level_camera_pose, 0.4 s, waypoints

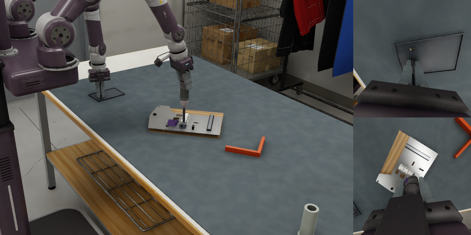R 52 648 1578, 23 97 12, 51 -1 -86, 36. L -342 827 1864, 2 100 -6, 94 0 34, 9. Base. Camera 845, 1 45 89, 100 -2 0
R513662645523597512551499414036 L414707716502600494594500534009 B500500500

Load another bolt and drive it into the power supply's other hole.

R513663645523597512551499414026 L414707716502600495594500534010
